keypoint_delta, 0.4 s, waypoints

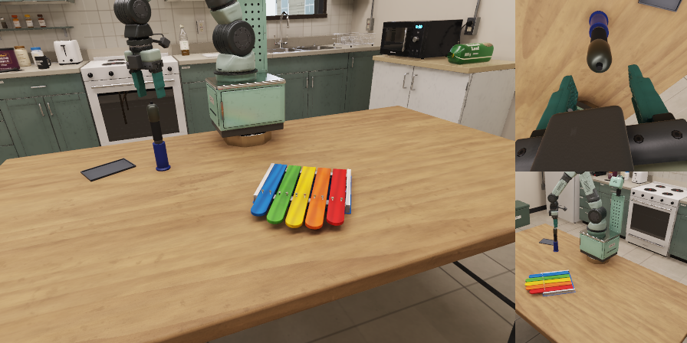R -328 182 958, 3 100 5, -92 0 40, 62. Camera 431, -2 43 90, 100 4 0

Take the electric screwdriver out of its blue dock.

R498545498494502489494501489
